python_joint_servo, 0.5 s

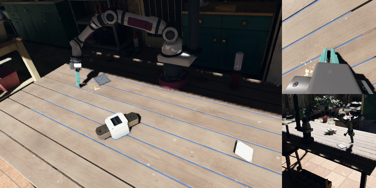R joints 68 64 61 6 53 -62, 277 -510 31, 30 -8 -95, -53 -84 -10, 10. Camera 872 454 650, -63 -51 -59, -54 83 -14
arm.servo_j([1.180, 1.112, 1.058, 0.110, 0.927, -1.076])
arm.gripper.move(0.010)

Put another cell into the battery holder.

arm.servo_j([1.223, 1.218, 0.905, 0.148, 1.091, -1.177])
arm.gripper.move(0.007)
